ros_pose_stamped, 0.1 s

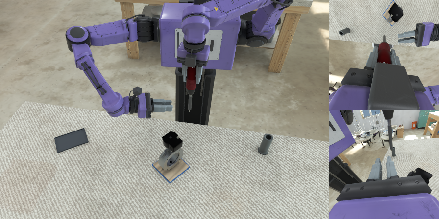R 414 -96 282, -25 95 -18, 97 25 0, 18. L 425 -13 437, -1 -1 -100, -17 -99 1, 35. Camera 1136 -5 1008, -69 -10 -72, -12 99 -3
right_pose: {position: {x: 0.4145, y: -0.0965, z: 0.2825}, orientation: {x: -0.469, y: -0.609, z: -0.392, w: 0.505}}
right_gripper: {position: 0.0175}
left_pose: {position: {x: 0.4247, y: -0.0134, z: 0.4372}, orientation: {x: 0.996, y: -0.085, z: -0.007, w: 0.003}}
left_gripper: {position: 0.0352}

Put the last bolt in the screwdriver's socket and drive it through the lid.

right_pose: {position: {x: 0.4218, y: -0.1233, z: 0.2878}, orientation: {x: -0.467, y: -0.611, z: -0.391, w: 0.506}}
left_pose: {position: {x: 0.4723, y: -0.0665, z: 0.4159}, orientation: {x: 0.996, y: -0.085, z: -0.003, w: 0.005}}
left_gripper: {position: 0.0000}
